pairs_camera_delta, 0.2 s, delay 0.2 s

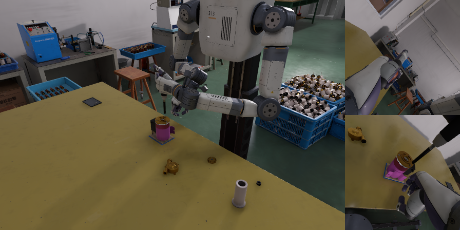R 40 4 1245, 2 86 50, -92 21 -33, 5, tips 18 33 106, 18 61 108, 6 44 74, -10 40 66, -21 39 59. L -39 -195 1133, -4 -58 81, 100 4 8, 0, tips 66 -95 80, 22 -47 81, 5 -44 79, -12 -37 74, -29 -43 74. Base. Camera 712, -2 -86 -50

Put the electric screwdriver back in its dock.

R: position x=+0 y=+0 z=+0 grip=+1 thumb thumb_x=+0 thumb_y=+1 thumb_z=+0 index index_x=-1 index_y=+0 index_z=+0 middle middle_x=+0 middle_y=+0 middle_z=+0 ring ring_x=+0 ring_y=+0 ring_z=+0 little little_x=+0 little_y=+0 little_z=+0 | L: position x=-1 y=-10 z=-5 rotation rx=-0.3 ry=+0.0 rz=+0.0 thumb thumb_x=-2 thumb_y=-1 thumb_z=+0 index index_x=+0 index_y=-1 index_z=-4 middle middle_x=+0 middle_y=-1 middle_z=-4 ring ring_x=+0 ring_y=-2 ring_z=-4 little little_x=+0 little_y=+0 little_z=+0 | base forward=+0 left=+0 turn_left=+0.0
